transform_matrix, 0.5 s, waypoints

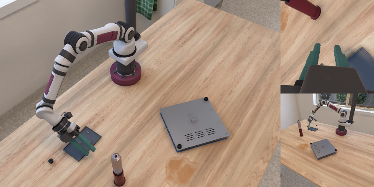R 200 -463 60, 70 13 -70, -51 -59 -62, 29. Camera 638 -694 986, -39 50 -77, 78 62 1
matrix: 0.497 -0.514 0.699 0.200 -0.794 -0.594 0.128 -0.463 0.349 -0.619 -0.703 0.060; gripper: 0.029

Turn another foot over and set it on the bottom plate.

matrix: 0.576 -0.336 0.745 0.121 -0.404 -0.909 -0.097 -0.548 0.710 -0.245 -0.660 0.058
